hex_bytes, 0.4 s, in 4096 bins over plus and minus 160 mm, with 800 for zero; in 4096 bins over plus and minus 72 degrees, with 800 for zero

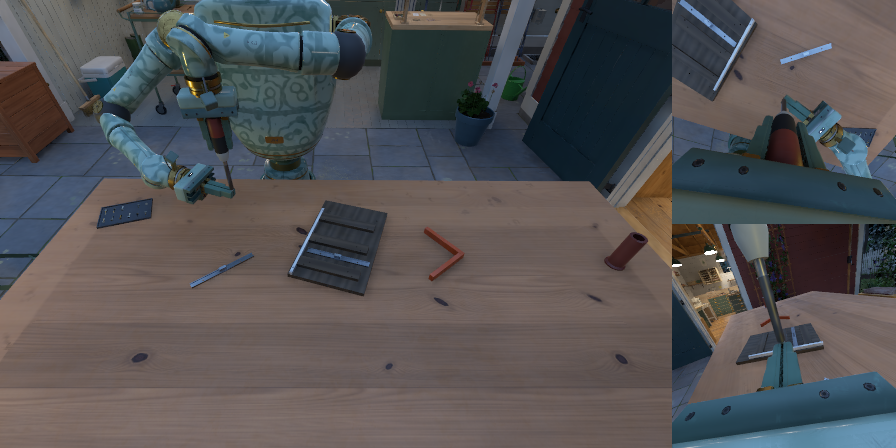R -272 535 673, 96 10 -27, -27 0 -96, 2. L -261 389 670, 0 100 0, -99 0 -14, 32. Base. Camera 690, 1 69 72, 100 -1 0

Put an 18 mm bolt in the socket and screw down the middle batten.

800800800800800800FF48037FE7FC80280181FCDA800800800
